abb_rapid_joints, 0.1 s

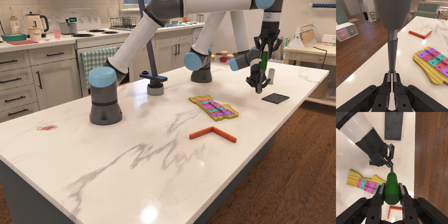R joints 39 39 46 85 90 -45, 561 161 281, -1 -1 -100, 100 -10 0, 29. L joints -11 23 140 189 36 123, 548 181 98, 41 -75 -52, -87 -49 2, 3. Camera 979 -1115 516, -57 72 -39, 78 62 1
T_ROB_R: MoveAbsJ [39.2,39.3,46.3,84.6,90.0,-45.2], vmax, fine, tool0;
T_ROB_R: g_MoveTo 28.8;
T_ROB_L: MoveAbsJ [-11.3,23.2,140.0,189.4,35.5,122.6], vmax, fine, tool0;
T_ROB_L: g_MoveTo 2.8;

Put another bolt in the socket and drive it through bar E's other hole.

T_ROB_R: MoveAbsJ [39.1,39.3,46.2,84.6,89.9,-39.2], vmax, fine, tool0;
T_ROB_R: g_MoveTo 0.0;
T_ROB_L: MoveAbsJ [-11.3,23.2,140.0,189.5,35.5,122.7], vmax, fine, tool0;
T_ROB_L: g_MoveTo 0.2;
